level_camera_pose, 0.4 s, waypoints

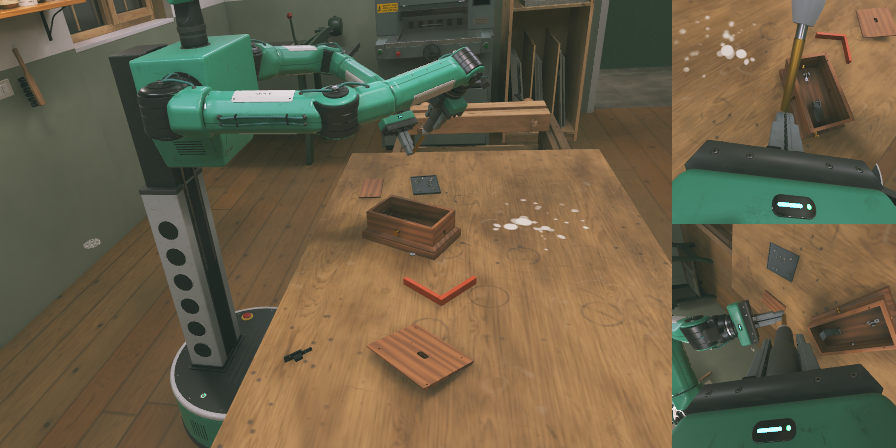R 231 462 1417, -29 78 55, 37 62 -69, 35. L 174 588 1517, 31 75 -59, -88 0 -47, 2. Base. Camera 801, -5 48 88, 100 10 0
R558615604471578555537562431035 L543647629531575441412500453002 B500500500

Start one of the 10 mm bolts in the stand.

R558615604470578555537563431000 L544646629531574441412500453000
